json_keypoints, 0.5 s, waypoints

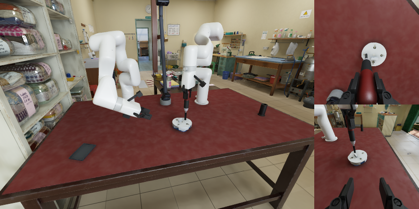R 466 -237 159, 0 89 -45, 100 0 0, 54. L 385 34 219, 0 -1 -100, 62 -78 1, 30. Camera 1170 -324 527, -89 19 -41, 21 98 -2
{"right": {"points": [465.8, -344.5, 213.7, 429.0, -237.3, 159.4, 503.4, -237.6, 159.4]}, "left": {"points": [384.8, 35.0, 339.1, 400.7, 14.3, 219.3, 369.5, 53.6, 218.9]}}

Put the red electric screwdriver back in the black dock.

{"right": {"points": [465.7, -344.5, 213.8, 429.0, -237.4, 159.5, 503.3, -237.7, 159.5]}, "left": {"points": [385.1, 35.5, 350.1, 391.6, 26.7, 230.2, 379.2, 42.4, 230.0]}}
